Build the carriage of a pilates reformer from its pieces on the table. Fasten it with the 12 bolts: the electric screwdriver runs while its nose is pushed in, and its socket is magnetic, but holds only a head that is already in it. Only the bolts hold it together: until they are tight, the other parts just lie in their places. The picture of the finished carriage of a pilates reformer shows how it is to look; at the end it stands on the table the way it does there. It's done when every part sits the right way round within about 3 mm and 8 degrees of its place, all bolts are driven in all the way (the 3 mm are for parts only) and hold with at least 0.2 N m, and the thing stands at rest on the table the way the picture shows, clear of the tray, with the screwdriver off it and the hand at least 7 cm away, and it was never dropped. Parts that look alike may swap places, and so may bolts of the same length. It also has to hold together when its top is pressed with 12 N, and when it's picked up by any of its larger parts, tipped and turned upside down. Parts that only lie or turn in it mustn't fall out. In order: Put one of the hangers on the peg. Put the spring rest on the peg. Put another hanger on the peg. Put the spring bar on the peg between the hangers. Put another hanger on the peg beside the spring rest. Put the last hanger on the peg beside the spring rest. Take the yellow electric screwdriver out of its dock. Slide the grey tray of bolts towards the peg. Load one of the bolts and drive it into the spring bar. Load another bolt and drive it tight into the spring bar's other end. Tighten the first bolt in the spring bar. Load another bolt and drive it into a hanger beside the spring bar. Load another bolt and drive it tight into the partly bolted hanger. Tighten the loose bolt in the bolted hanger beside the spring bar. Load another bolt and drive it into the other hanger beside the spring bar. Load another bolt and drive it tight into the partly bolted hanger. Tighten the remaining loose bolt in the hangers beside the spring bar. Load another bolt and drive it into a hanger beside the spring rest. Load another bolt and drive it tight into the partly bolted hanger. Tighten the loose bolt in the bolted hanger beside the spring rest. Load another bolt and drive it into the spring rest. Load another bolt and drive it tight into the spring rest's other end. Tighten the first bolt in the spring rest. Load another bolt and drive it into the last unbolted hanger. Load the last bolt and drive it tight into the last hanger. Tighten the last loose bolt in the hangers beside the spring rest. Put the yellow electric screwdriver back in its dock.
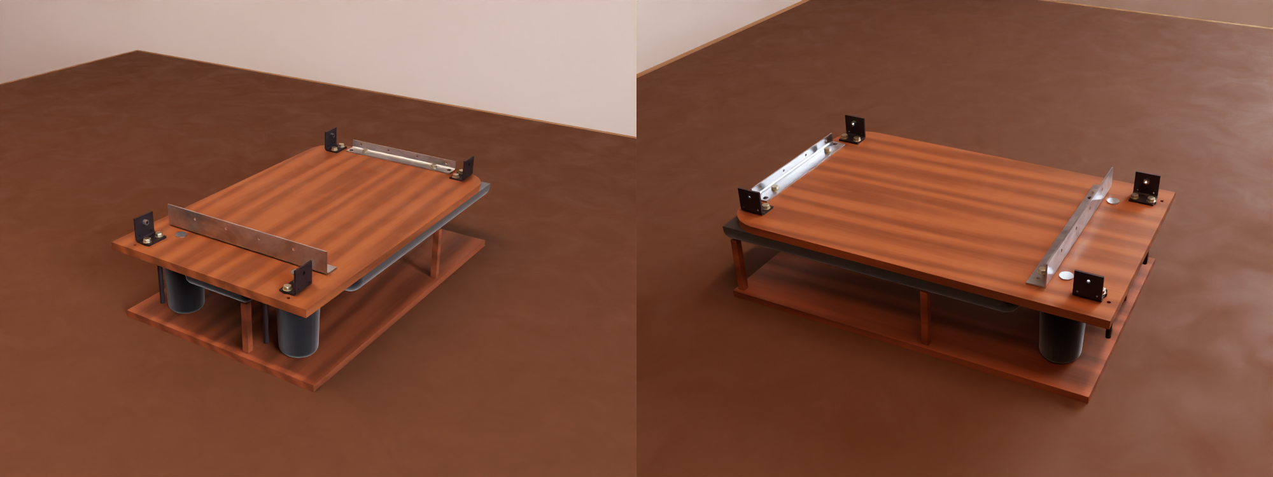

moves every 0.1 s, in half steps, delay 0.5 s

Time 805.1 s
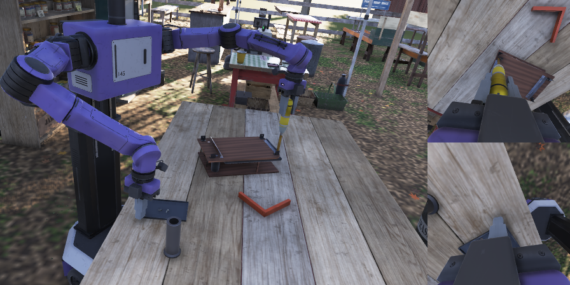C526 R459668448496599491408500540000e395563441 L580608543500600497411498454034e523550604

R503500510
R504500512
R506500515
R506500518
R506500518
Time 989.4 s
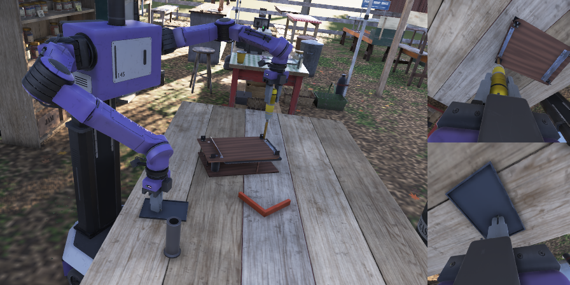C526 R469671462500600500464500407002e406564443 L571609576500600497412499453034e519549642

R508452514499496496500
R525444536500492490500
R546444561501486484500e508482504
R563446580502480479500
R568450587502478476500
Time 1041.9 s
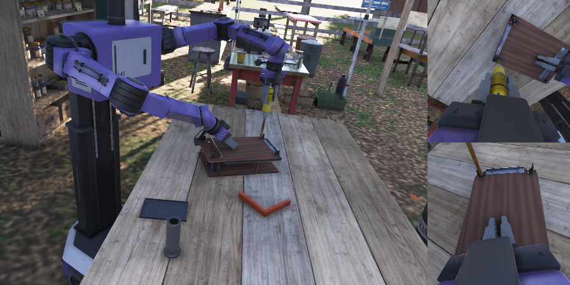C526 R537650550567566534545501411013e446580476 L568608576500600498412499453034e518548643

L500508500
L500510500
L500510500
hold
hold
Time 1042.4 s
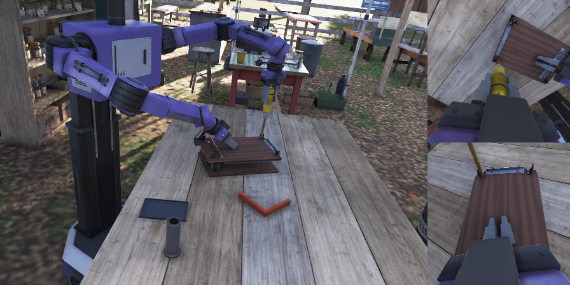C526 R537650550567566534545501411013e446580476 L568608575500600498412499453034e519548642

hold
hold
hold
hold
L500508500
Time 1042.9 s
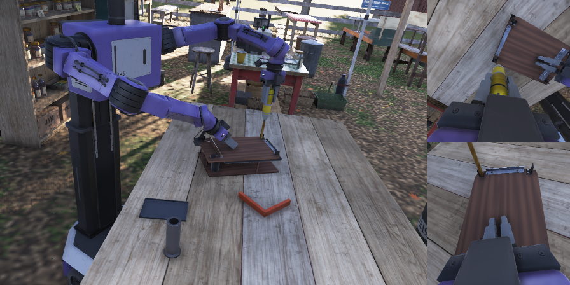C526 R536650550567566534545501411013e446580476 L568609575500600498412499453034e519548643

L500510500
L500512500
hold
hold
hold
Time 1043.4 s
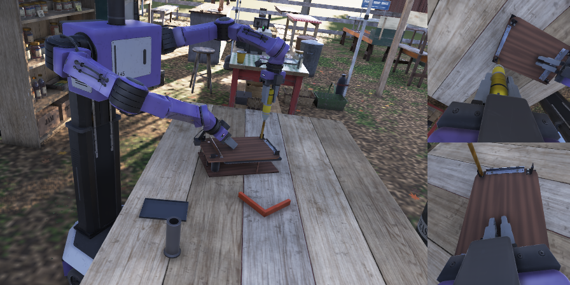C526 R536650550567566534545501411013e446580476 L568609575500600498412499453034e519548643

hold
hold
hold
hold
hold
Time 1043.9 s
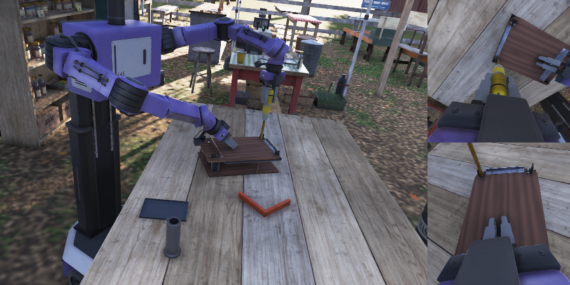C526 R536650550567566534545501411013e446580476 L568609575501600498412500453034e519549643

hold
hold
hold
hold
hold
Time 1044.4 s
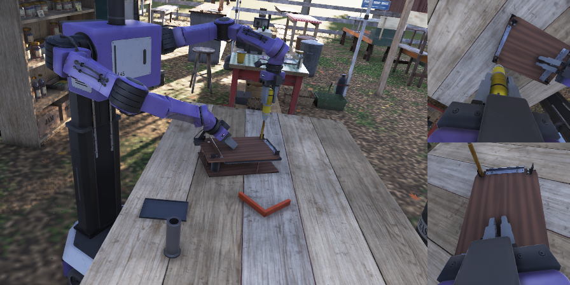C526 R536650550567566534545501411013e446580476 L568609575501600498412500453034e519549643

hold
hold
hold
hold
hold
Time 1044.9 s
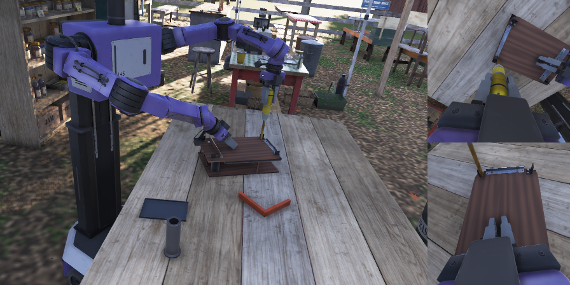C526 R536650550567566534545501411013e446580476 L568610575501600498412499453034e519549643

hold
hold
hold
hold
hold
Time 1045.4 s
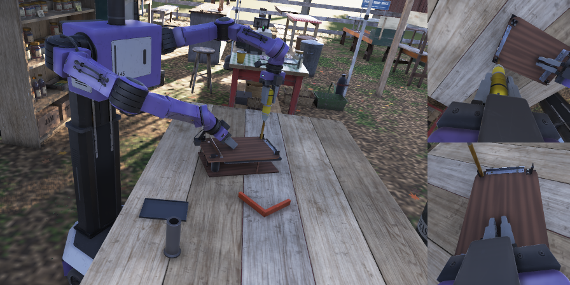C526 R537650550567566534545501411013e446580476 L568610575501600498412499452034e519549643

hold
hold
hold
hold
hold
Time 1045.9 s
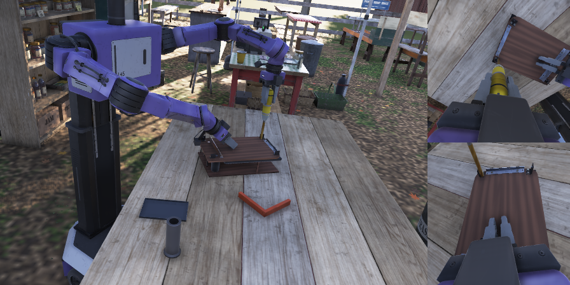C526 R537650550567566534545501411013e446580476 L568610575501600498412499453034e519549643

L502502499
L502494499
L502486499
L500478500
L504474499
L512476499
L517490500
L518502504
L513508508
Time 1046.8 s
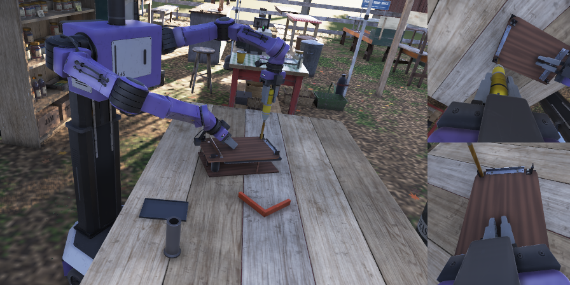C526 R537650550567566534545501411013e446580475 L568609575500600498412499453034e519548643

L508512507
L501510504
hold
L499500498
hold
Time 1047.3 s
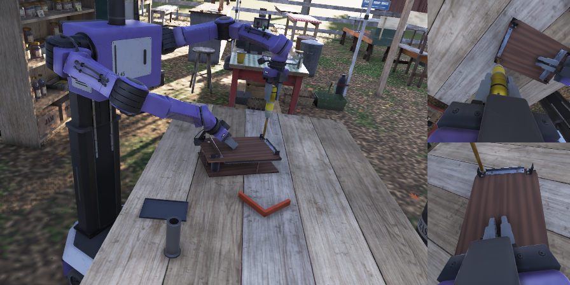C526 R537650550567566534545501411013e446580475 L571606575500600497411499453034e519547642

hold
hold
hold
hold
hold
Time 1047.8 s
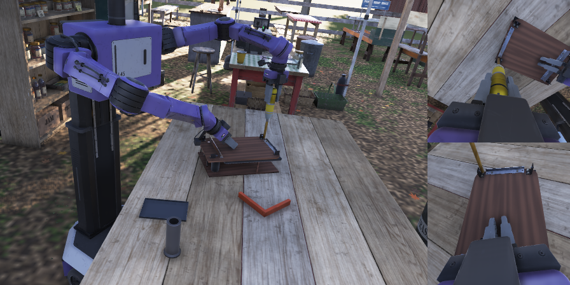C526 R537650550567566534545501411013e446580475 L571608576500600497412499453034e519548642

hold
hold
hold
hold
hold
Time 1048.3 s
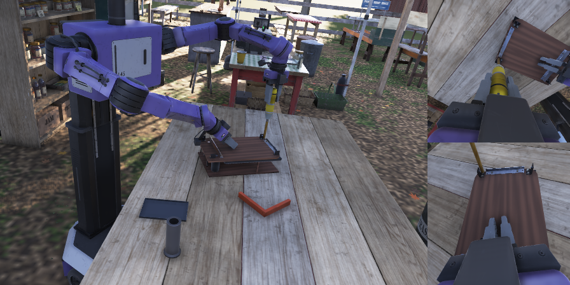C526 R537650550567566534545501411013e446580475 L571608576500600497412499453034e519548642

hold
hold
hold
hold
hold
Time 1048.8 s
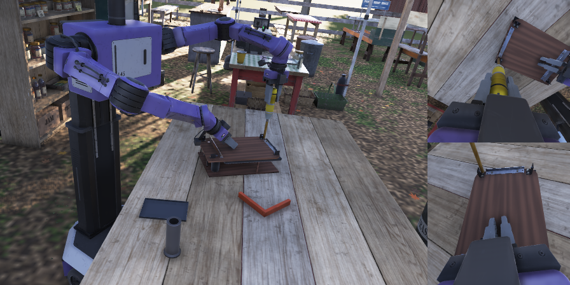C526 R537650550567566534545501411013e446580475 L571608576500600497412499453034e519548642

hold
hold
hold
hold
hold
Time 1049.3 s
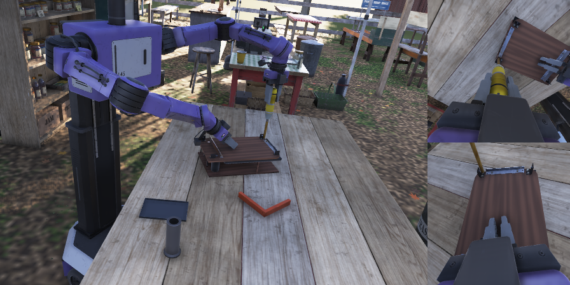C526 R537650550567566534545501411013e446580475 L571608576500600497412499453034e519548642

hold
hold
hold
hold
hold
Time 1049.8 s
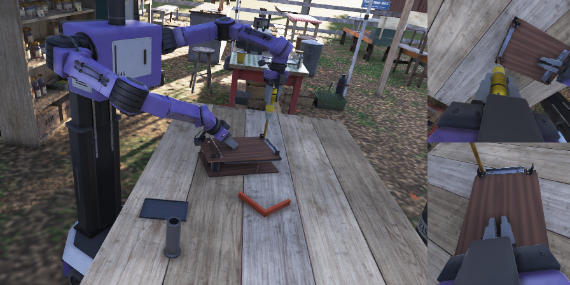C526 R537650550567566534545501411013e446580475 L571608576500600497412499453034e519548642

hold
hold
hold
hold
L500500500
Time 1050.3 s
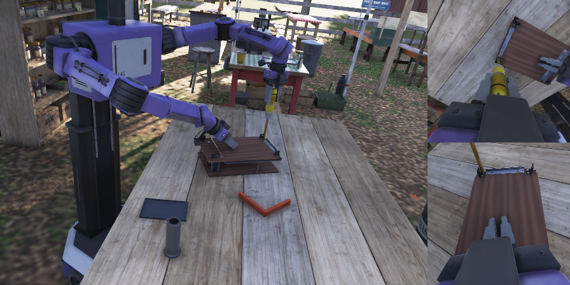C526 R537650550567566534545501411013e446580475 L571608576500600497412499453034e519548642

L500506500
L500510500e501512502
L498512501
L498516501
hold
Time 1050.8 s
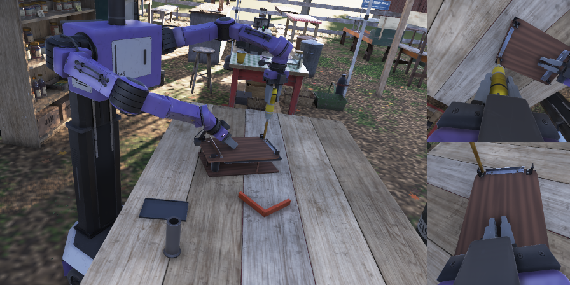C526 R537650550567566534545501411013e446580475 L571608576500600497412499453034e519548642

L500514500
hold
hold
hold
hold
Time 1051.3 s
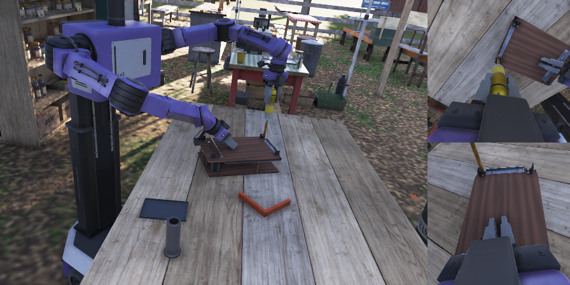C526 R536650550567566534545501411013e446580475 L571609576501600497412499453034e519550642

hold
hold
hold
hold
hold
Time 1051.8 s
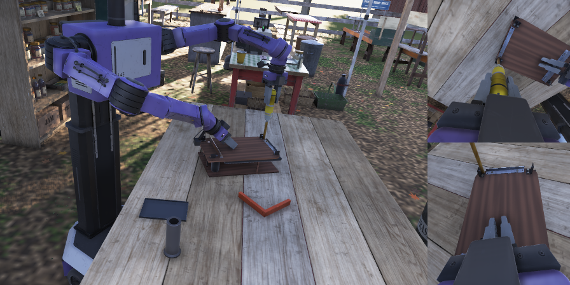C526 R536650550567566534545501411013e446580475 L571610576501600497412499453034e519550642

hold
hold
hold
hold
hold
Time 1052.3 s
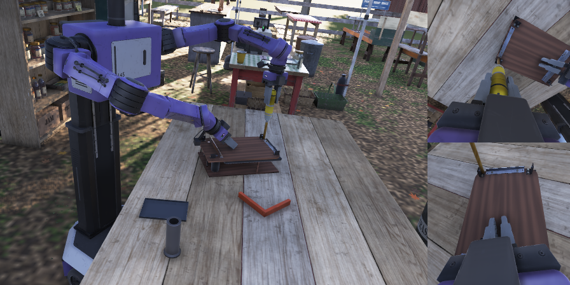C526 R536650550567566534545501411013e446580475 L571610576501600497412499453034e519550642

hold
hold
hold
hold
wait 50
L500508500
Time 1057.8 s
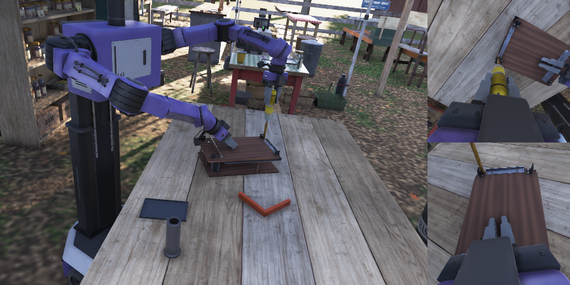C526 R536650550567566534545501411013e446580475 L571610576501600497412499453034e519550642

L500500500
L500494500
L500486500
L497476500
L497454500
L497432500
L497414500
L499404498
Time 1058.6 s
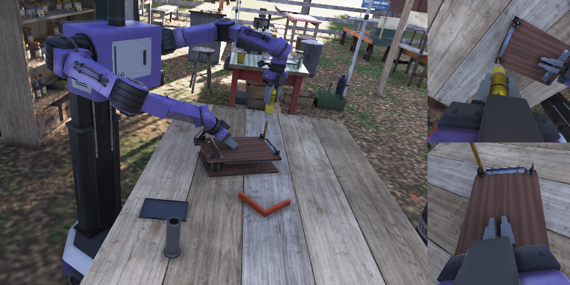C526 R537650550567566534545501411013e446580475 L571609576501600497412499453034e519549642

R499500498 L499406498e494470489
R499492498 L500414500
R498472497 L500436500
R499446498 L500456500
R497422500 L499478498
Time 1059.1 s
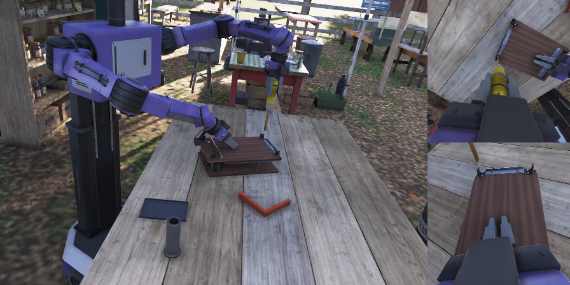C526 R537650550567566534545501411013e446580475 L571597576500600497412499453034e518545642

R498412501
R500422503
R500442503 L498498501
R498468501
hold
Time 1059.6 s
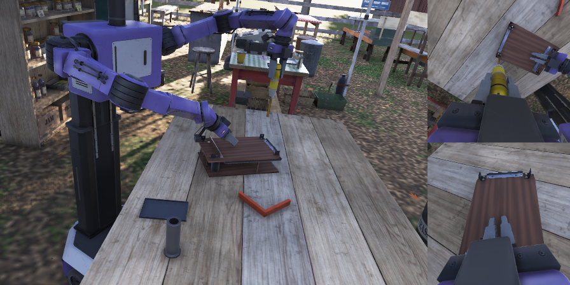C526 R537644549566566534545501411013e446577474 L571582576500600497412499453034e517540640

hold
hold
R500500500
hold
hold
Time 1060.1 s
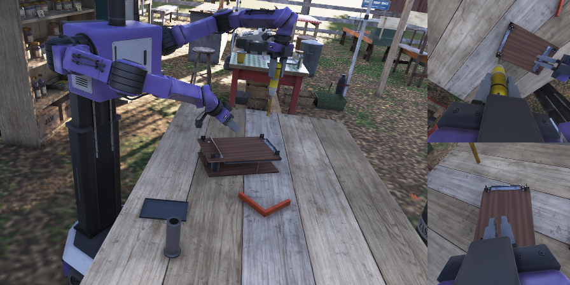C526 R536631550566566534545501411013e446566472 L571581576500600497412499453034e517539639

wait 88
B500500499
R498500494500502500500 L498498494 B500500493
R496500485500504500500 L498498481500504500500 B500500484
R493500470500506500500 L498496461502506499500 B500500474
R489498458500508500500 L496496445502510499500 B500500465
R487498452500510500500 L493496438502510499500 B500500456
R484498452500510500500 L492496439500510500500 B500500447
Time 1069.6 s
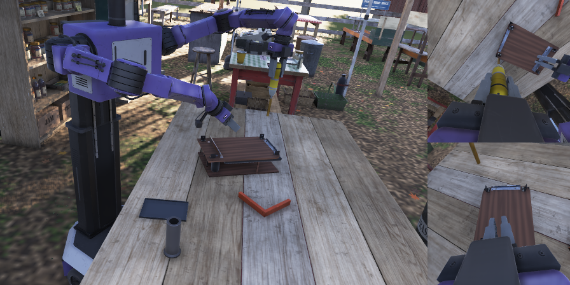C526 R536631550566566534545501411013e446566472 L571581576500600497411499453034e517539639

R483500458500510500500 L490496443500510500500e507500452 B500500440
R481500462500508500500 L486496448500510500500 B500500433
R480500467500508500500 L484496455500508500500 B500500428
R480500470500508500500 L483496460499506498500 B500500423
R480498477500506500500 L484496465499506498500 B500500419
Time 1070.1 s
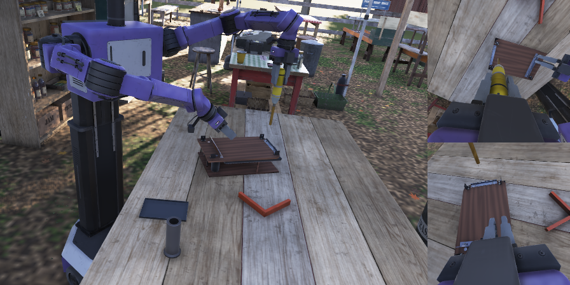C526 R531631527571567522529501404013e433566465 L569582548500600498405499469034e523538621

R483498480499506498500 L483496470 B500500416
R484498485 L484496479500504500500 B500500414
R487500490500504500500 L488496487500504500500 B500500414
L491496494 B500500414
B500500416
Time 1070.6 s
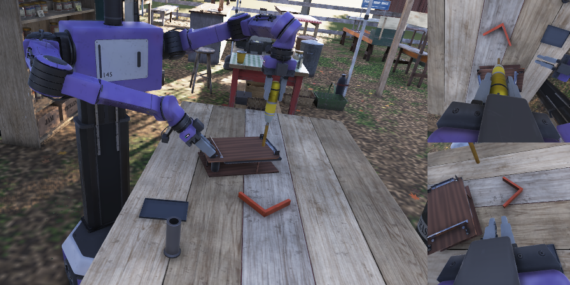C526 R509631490575567499497501400013e400566458 L552582497499600498400499501034e530537582

R502498503 L501496504 B500500419
R506498505500498500500 L507496510500498500500 B500500423
R512498509 L515498514500496500500 B500500427
R517498510500496500500 L520498517500496500500 B500500433
R523498510500494500500 L526498518500494500500 B500500440
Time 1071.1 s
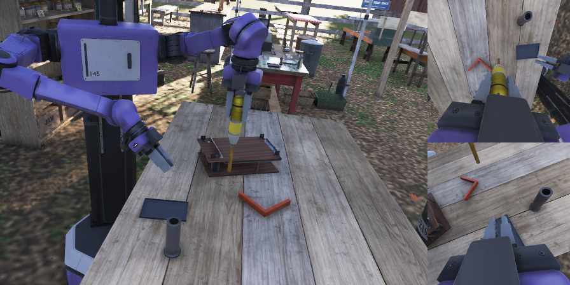C526 R476631460570567474464501407013e362566465 L518582453498600499406499534034e524537540

R528498511498492501500 L534496522500494500500 B500500448
R534500512498492501500 L540496523500492500500 B500500456
R538500514500492500500 L544496525500492500500e535508526 B500500465
R542500513500492500500e529508496 L549498526500490500500 B500500474
R545500514500490500500 L552498526500490500500 B500500484
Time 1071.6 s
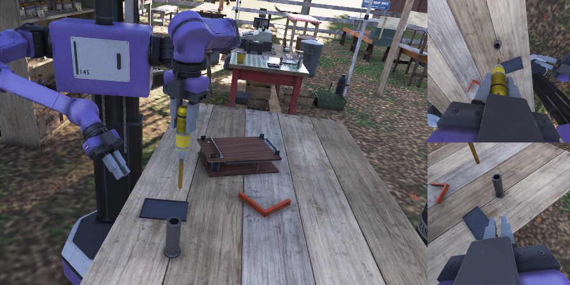C526 R446631446562567458443501418013e335566480 L486582429498600499417499556034e512537510

R548498514500490500500 L556498528500490500500
R545498514500490500500 L553496528500490500500
R538498514500492500500 L544496525500492500500
R524500509499494498500 L529496518500494500500
R511500504 L514496509
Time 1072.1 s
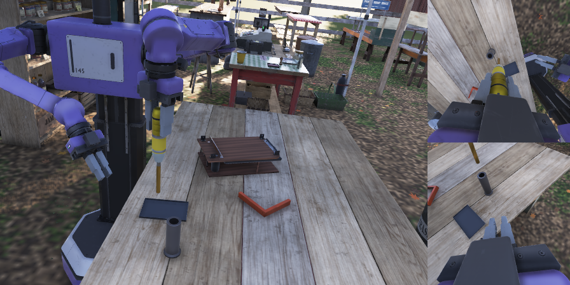C526 R436631444558567453437501422013e328565490 L475581423498600499421499561034e508538499

R504500502
hold
L501498502
R498498501 L498498501
hold
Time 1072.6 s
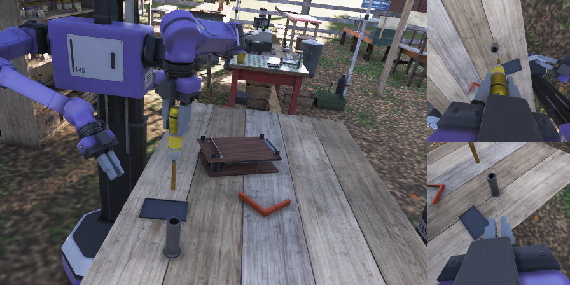C526 R444631446561567457442501419013e334566490 L484581428498600499418499557034e515538505

hold
hold
hold
hold
hold
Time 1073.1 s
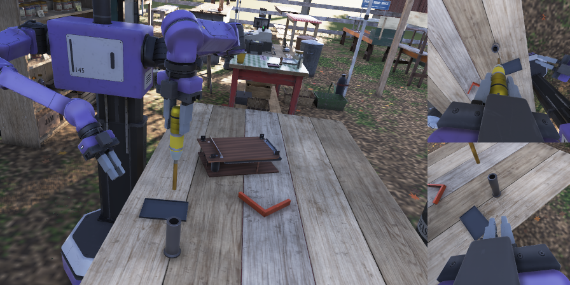C526 R445631446561566457442501419013e334566490 L484582428498600499417499556034e515539505

hold
hold
hold
hold
hold
hold
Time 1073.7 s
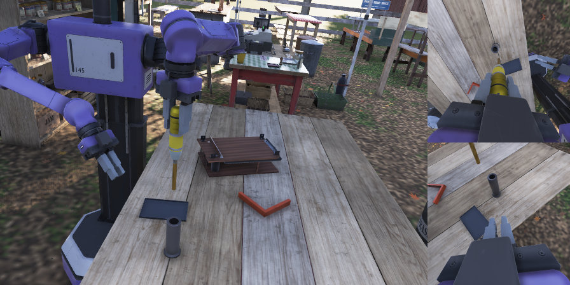C526 R445631446561566457442501419013e334566490 L484582428498600499417499556034e515539505

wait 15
L501502494
L504510485
L506526468
L508542454
L506548455
L504548469
L502538486
L500526497
L500512500
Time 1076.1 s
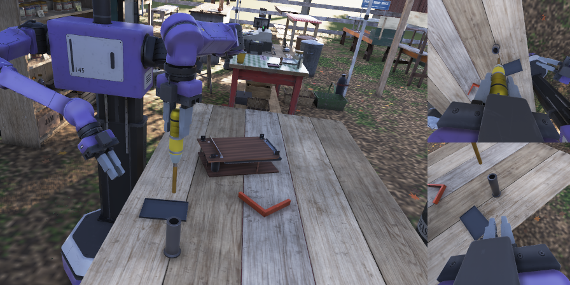C526 R445631446561566457442501419013e334566490 L485584425498600499417499556034e514539503

hold
hold
hold
hold
hold
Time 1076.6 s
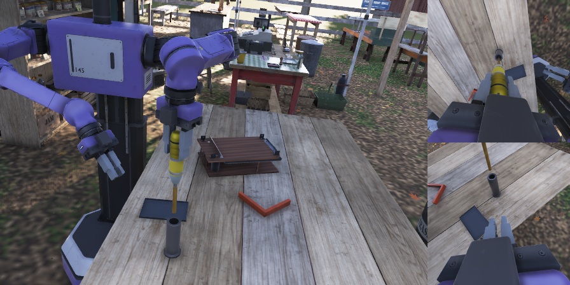C526 R445631446561566457442501419013e334566490 L486594419498600499417499556034e511542499

hold
hold
hold
hold
hold
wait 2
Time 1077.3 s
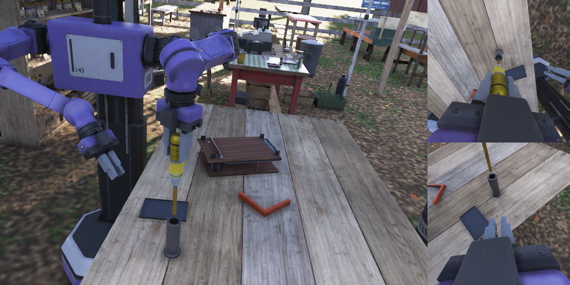C526 R445631446561566457442501419013e334566490 L486594419498600499417499556034e511543499

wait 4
L498498501
L500506503
L501516504
L501532504
L501544502e509524498
L498560501
L500570500
L498576501
L498576504
L498574504
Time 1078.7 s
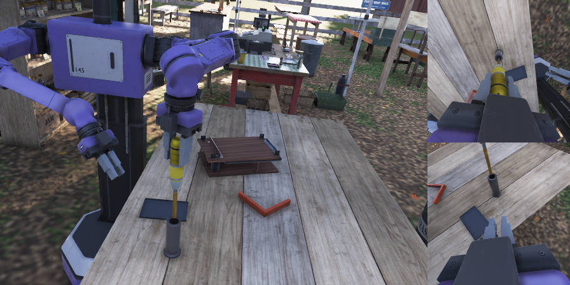C526 R445631446561566457442501419013e334566490 L486598419498600499417499556034e511544499

L498572501
L498558501
L498538501
L500522500e502516499
L500514500
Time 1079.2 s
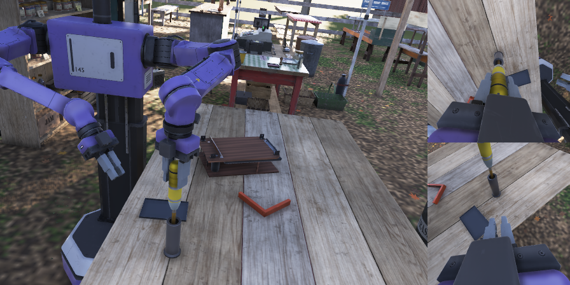C526 R445631446561566457442501419013e334566490 L486615419498600499417499556034e513550498

hold
L498502501
hold
hold
hold
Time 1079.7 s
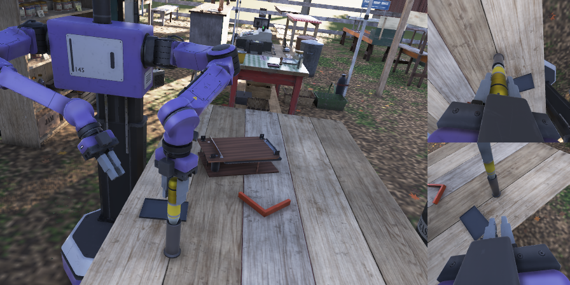C526 R445631446561566457442501419013e334566490 L486626419499600499417500556034e512554497

hold
L498502501501500502518
hold
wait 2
L500496500
L501486502
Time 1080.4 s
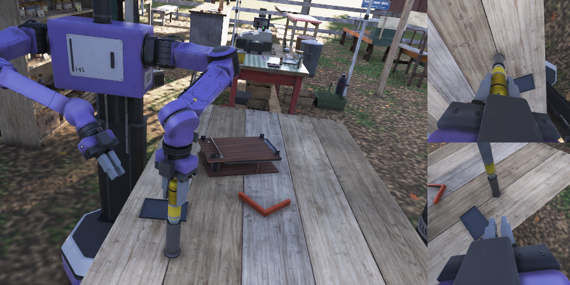C526 R445631446561566457442501419013e334566490 L486626419499600498417500556037e512555497

L500466503
L500440503
L500420500
L502410499
L502416499500500500500
L500434500
